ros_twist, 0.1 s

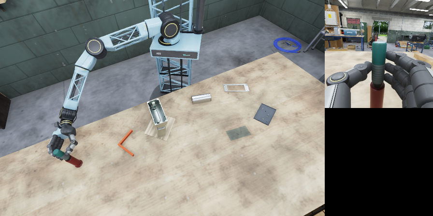R 968 -427 168, 89 45 2, 45 -89 0, 25, tips 0 -26 176, 30 22 178, 0 22 178, -30 22 178. Base. Camera 1110 251 970, -53 -20 -82, -21 97 -10

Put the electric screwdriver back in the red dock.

twist: {linear: {x: 0.000, y: 0.000, z: 0.000}, angular: {x: 0.00, y: 0.00, z: 0.00}}
gripper: {position: 0.010}
thumb: {thumb_x: 0.000, thumb_y: -0.120, thumb_z: 0.050}
index: {index_x: 0.000, index_y: 0.060, index_z: 0.020}
middle: {middle_x: 0.000, middle_y: 0.070, middle_z: 0.030}
ring: {ring_x: 0.000, ring_y: 0.072, ring_z: 0.030}
cmd_vel: {linear: {x: 0.000, y: 0.000}, angular: {z: 0.00}}
